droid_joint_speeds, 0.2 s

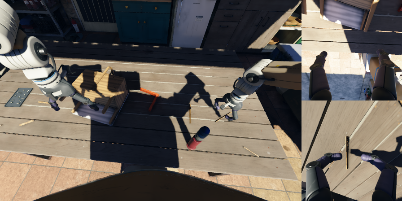R joints 84 36 -125 67 -52 9 97, 432 -392 45, 0 0 -100, 88 48 0, 44, tips 0 -31 130, 0 30 130. L joints 124 39 -125 123 -66 14 -101, 338 281 253, 1 0 -100, 0 -100 0, 126, tips 0 75 146, 0 -74 147. Torso joints 559. Base. Head 0 55. Camera 91 0 658, 57 0 -82, 0 -100 0

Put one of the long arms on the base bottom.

[-0.08, -0.03, -0.02, -0.14, 0.07, 0.04, -0.07, 0.65, 0.000, 0.000, 0.000, 0.000, 0.000, 0.000, 0.00, 0.00, 0.00, 0.00, 0.00, 0.00, 0.00, 0.00, 0.000, 0.000, 0.000, 0.000, 0.000, 0.000, 0.000, 0.000, 0.000, 0.00, 0.00, 0.00]
